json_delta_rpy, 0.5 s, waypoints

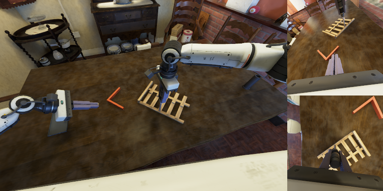R 463 -148 146, 0 -1 -100, 99 15 -1, 29. L 480 206 117, 31 -69 -65, -95 -22 -22, 2. Base. Head -7 53. Camera 143 -9 606, 60 -8 -79, -13 -99 0

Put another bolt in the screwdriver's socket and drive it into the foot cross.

{"right": {"position": {"x": -1.0, "y": 0.0, "z": -6.1}, "rotation": {"roll": 0.3, "pitch": -0.1, "yaw": -0.1}, "grip": 0.00}, "left": {"position": {"x": -3.9, "y": -93.6, "z": 19.4}, "rotation": {"roll": -23.6, "pitch": 4.9, "yaw": 2.8}, "grip": 0.00}, "base": {"forward": 0.1, "left": 0.0, "turn_left": 0.0}}
